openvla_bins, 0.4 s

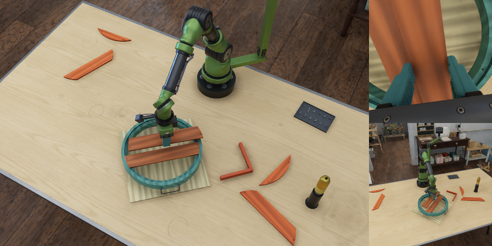R -74 52 1607, -2 53 85, -22 -83 52, 52. Camera 1468, -1 -56 -83

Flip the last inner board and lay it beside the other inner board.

114 137 137 128 128 128 105
